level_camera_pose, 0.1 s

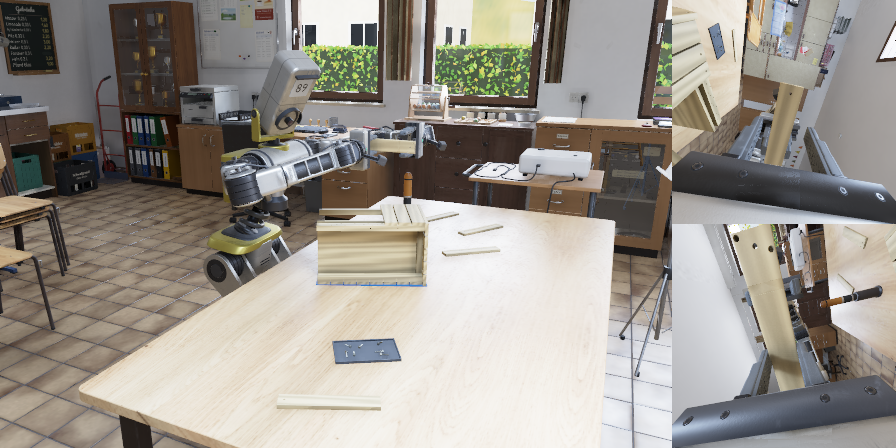R 109 271 1708, 44 0 90, 0 100 0, 35. L 205 272 1729, -44 -1 -90, 0 -100 1, 58. Base. Camera 662, 0 29 96, 100 0 0
R527568677544500590500600500035 L551568682456499410500400501058 B500500500

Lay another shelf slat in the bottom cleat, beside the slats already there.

R527568677544500590500600500025 L551568681456499410501400500060
